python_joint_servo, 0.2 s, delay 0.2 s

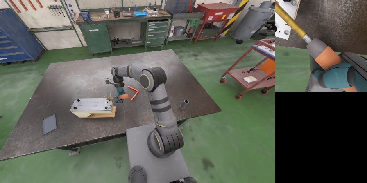R joints -6 42 24 85 7 98 70, 326 215 1007, -89 40 -21, -3 -52 -85, 0, tips 30 55 86, 17 30 60, 5 29 59. Torso joints 586. Base. Camera 12 145 1549, 58 -12 -81, -20 -98 0
arm.servo_j([-0.106, 0.728, 0.413, 1.477, 0.118, 1.707, 1.221])
arm.gripper.move(0.000)
arm.move_thumb(0.030, 0.055, 0.086)
arm.move_index(0.017, 0.030, 0.060)
arm.move_middle(0.005, 0.029, 0.059)
torso.move(0.586)
base.move(0.000, 0.000, 0.000)

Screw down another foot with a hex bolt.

arm.servo_j([-0.104, 0.679, 0.423, 1.549, -0.072, 1.535, 0.974])
arm.move_thumb(0.029, 0.058, 0.084)
arm.move_index(0.019, 0.038, 0.045)
arm.move_middle(0.005, 0.039, 0.047)
